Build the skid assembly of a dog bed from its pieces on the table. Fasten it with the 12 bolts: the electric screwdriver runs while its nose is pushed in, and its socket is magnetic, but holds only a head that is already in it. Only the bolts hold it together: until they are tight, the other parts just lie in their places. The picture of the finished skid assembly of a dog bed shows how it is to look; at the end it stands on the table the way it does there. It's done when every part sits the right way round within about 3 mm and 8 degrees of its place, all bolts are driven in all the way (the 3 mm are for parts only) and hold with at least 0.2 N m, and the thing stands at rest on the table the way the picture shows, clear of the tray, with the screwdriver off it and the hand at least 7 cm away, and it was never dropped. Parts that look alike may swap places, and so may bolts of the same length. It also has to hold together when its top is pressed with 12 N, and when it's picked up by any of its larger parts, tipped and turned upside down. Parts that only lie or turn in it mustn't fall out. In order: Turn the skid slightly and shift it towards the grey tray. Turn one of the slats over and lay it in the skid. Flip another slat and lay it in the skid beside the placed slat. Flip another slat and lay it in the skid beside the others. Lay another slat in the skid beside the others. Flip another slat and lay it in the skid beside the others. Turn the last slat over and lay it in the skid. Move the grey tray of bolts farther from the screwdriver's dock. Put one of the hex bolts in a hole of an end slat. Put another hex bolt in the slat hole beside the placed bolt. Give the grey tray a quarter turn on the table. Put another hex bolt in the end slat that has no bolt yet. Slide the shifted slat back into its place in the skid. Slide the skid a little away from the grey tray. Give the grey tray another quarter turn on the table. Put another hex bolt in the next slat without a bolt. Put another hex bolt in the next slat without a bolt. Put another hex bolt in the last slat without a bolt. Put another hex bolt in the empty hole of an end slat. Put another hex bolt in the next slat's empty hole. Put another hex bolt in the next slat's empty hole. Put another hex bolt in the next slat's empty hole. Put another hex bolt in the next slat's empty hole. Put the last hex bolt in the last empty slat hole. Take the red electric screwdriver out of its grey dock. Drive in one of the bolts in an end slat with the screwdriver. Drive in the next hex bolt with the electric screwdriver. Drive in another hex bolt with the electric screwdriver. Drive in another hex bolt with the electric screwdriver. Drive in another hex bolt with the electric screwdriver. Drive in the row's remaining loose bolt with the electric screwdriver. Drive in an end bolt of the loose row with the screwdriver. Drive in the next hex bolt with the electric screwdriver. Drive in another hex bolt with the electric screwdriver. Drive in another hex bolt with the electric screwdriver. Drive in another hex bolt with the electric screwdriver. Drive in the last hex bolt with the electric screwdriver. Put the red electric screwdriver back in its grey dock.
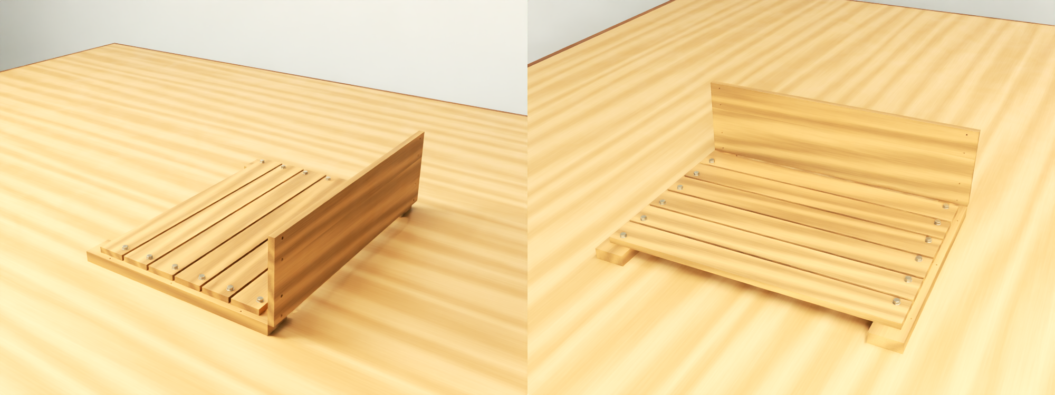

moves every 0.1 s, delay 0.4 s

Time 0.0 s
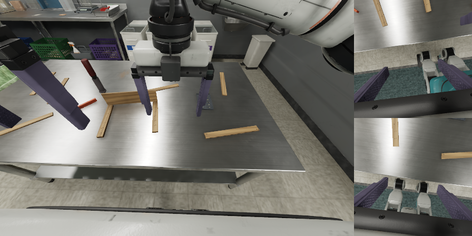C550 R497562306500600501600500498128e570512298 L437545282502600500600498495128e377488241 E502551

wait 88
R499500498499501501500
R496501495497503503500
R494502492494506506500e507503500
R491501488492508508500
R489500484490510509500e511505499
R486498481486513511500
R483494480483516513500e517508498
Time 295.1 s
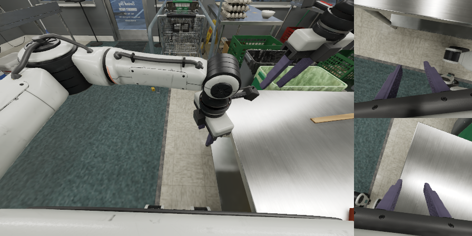C550 R585564339497598521599500516056e624515261 L524595308511599512528509404056e445527302 E502551

B532500500
B523500500
B513500500
hold
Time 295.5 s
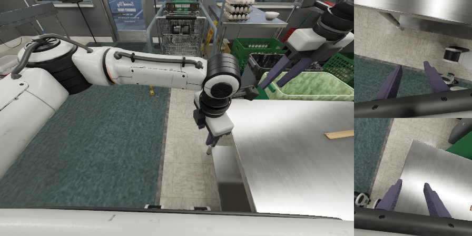C550 R585564339497598521599500516056e624515264 L524595308511599512528509404056e445527305 E502551

hold
hold
hold
hold
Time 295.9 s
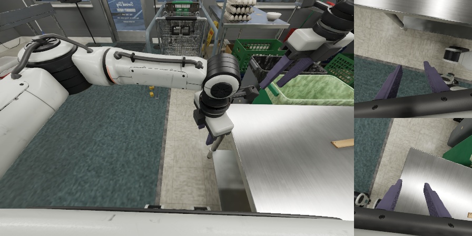C550 R585564339497598521599500516056e624515264 L524595308511599512528509404056e445527305 E502551

hold
hold
hold
hold
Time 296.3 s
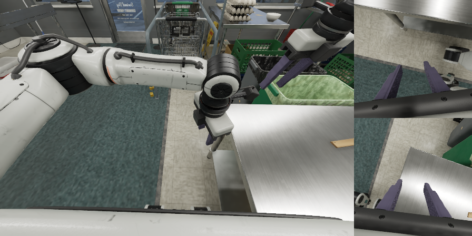C550 R585564340497598521599500516056e624515264 L524595308511599513528509405056e445527305 E502551

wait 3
E487500
E461500
E427500
E397500
E377500
E372500
E382500
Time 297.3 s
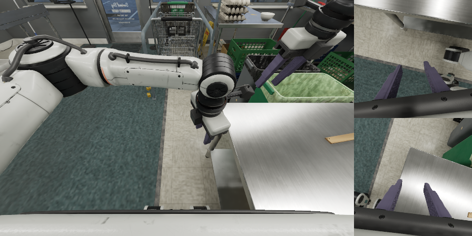C550 R574564347495598521597500525056e621515275 L517595310510599514537509408056e438527300 E496551

E407500
E442500
hold
hold
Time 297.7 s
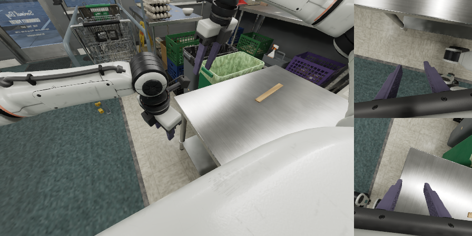C550 R507564369485598516572500570056e582515330 L475595308502599517578509438056e412527260 E466551

hold
hold
hold
hold
